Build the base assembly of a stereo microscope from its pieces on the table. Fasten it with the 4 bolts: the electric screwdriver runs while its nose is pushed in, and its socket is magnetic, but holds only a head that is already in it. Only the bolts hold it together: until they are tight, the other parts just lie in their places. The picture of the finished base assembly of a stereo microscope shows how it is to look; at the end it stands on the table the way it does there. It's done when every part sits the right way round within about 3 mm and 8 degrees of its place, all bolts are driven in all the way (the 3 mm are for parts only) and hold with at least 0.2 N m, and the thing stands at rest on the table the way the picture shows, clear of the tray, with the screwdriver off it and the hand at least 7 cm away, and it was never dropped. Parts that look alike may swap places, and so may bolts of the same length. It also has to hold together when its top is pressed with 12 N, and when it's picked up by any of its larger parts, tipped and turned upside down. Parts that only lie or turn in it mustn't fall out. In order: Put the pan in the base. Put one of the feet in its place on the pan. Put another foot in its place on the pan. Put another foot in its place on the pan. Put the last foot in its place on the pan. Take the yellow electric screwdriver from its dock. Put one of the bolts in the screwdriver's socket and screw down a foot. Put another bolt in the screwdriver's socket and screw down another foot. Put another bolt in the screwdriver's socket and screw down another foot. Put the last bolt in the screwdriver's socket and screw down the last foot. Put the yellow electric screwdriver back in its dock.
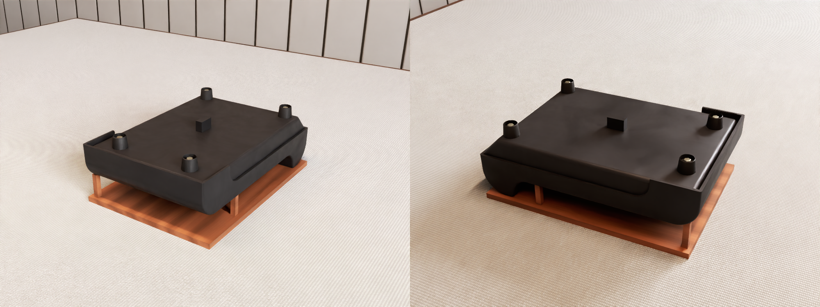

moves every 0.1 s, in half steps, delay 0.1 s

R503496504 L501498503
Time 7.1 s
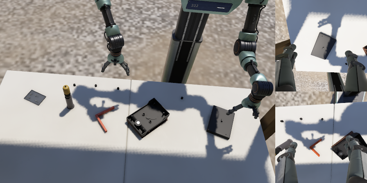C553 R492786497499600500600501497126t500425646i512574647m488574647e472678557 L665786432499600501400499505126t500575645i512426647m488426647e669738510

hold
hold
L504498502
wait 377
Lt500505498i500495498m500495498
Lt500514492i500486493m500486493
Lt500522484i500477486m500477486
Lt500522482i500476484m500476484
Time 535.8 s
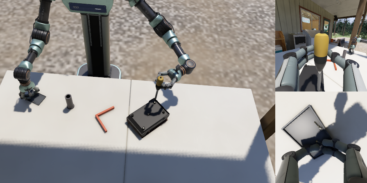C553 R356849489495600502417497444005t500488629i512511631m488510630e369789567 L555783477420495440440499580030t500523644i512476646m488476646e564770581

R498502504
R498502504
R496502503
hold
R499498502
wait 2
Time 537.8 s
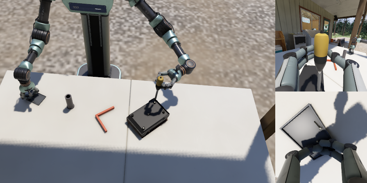C553 R356849489495600502417497444000t500495628i512504629m488502629e369789567 L555783477420495440440499580030t500523644i512476646m488476646e564770581

R496500503m500495497 Li500519494
hold
Ri500491496m500494497
R499498502t500510493
R499494502i500490495m500493496
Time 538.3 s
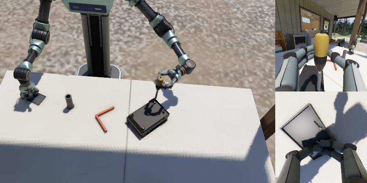C553 R356849489495600502417497444000t500496628i512504629m488501629e369789567 L555783477420495440440499580030t500523644i512476646m488476646e564770581

R499490502t500509494i500492496m500494497
R499488502t500507496i500493497m500496498
R497490501t500506496i500494497m500497498
Ri500495497
Rt500505497i500496498m500498499
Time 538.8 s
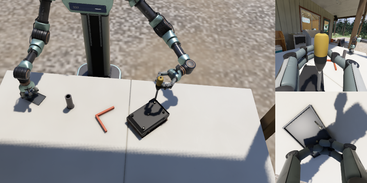C553 R356848489495600502417497444000t500496629i512504630m488501630e369789567 L555783477420495440440499580030t500523644i512476646m488476646e564770581

Rm500497498
hold
Rm500497498
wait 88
R498494504 L492494503
R500486504 L482494505501502503500
R508476506499502497500 L465496507502502505500
R522468509501502489500 L445496508502504510500
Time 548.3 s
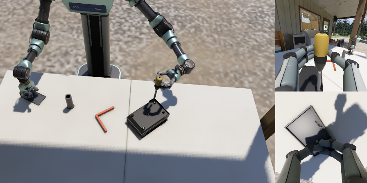C553 R357845489496600502417498444000t500496629i512504630m488502630e369789568 L552783477420494440440497580030t500523644i512476646m488476646e563771583

R542466510501504480500 L425496512503506513500
R559474511500506473500t500504497 L412494512504506515500
R572480513500506469500 L404494513503508517500
R573484514500506469500 L404492515505508518500
R575484515501508467500 L401492516505508518500
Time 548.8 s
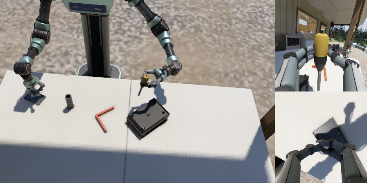C553 R372839492517599502416515448000t500496629i512504630m488502630e369790569 L531782480418485445446488583030t500523644i512476646m488476646e560777588

R571486515502508468500 L405494516504508515500
R571486515501506467500 L404496515504508515500
R573488516500506464500 L402494514505508518500
R574488516502506465500 L402492514505508518500
R575486515501506467500 L401492511505506516500
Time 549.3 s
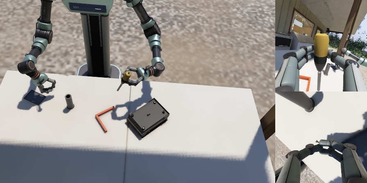C553 R393835495546589501422541454000t500496629i512504630m488502630e372793574 L505781483418474450455476586030t500523644i512476646m488476646e549788592

R572484513500508469500 L405494511505506516500
R573486514501508467500 L406494514503508517500
R573486514501506467500 L406492514503508517500
R574488516499506466500 L404490513505508516500
R568490516500508469500 L412492510504508515500
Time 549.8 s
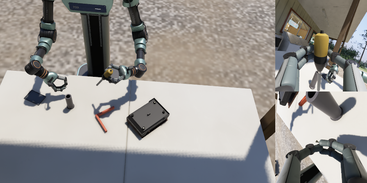C553 R414831498570571497435563458000t500496629i512504630m488502630e377797579 L479779486420463453465466587030t500523644i512476646m488476646e529798593

R562490515501506471500 L419492511502508514500
R550490511500504478500 L436492509504506511500
R534494508500502487500 L459494507504504506500
R519496507499502493500 L479496506501502503500
L494496504
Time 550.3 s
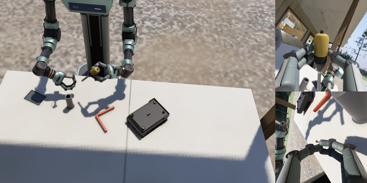C553 R428829501583556494447575461000t500496629i512504630m488502630e383799584 L462778488421456456474460588030t500523644i512476646m488476646e511802593

R501498503
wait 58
Li500519493
hold
hold
hold
hold
hold
hold
hold
L499498502
R501498503501498498500 L495500502500502500500
